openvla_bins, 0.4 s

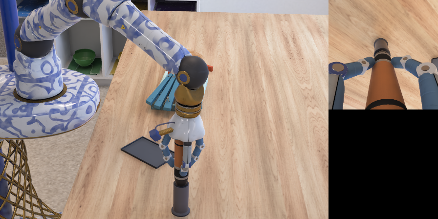R 44 135 1334, -7 86 50, -10 -50 86, 29, tips 0 -24 146, 20 11 146, -18 10 145. Base. Camera 903, 0 -88 -48

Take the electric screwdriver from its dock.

128 105 115 128 128 128 25 128 128 128 128 128 128 128 128 128 128 128 128
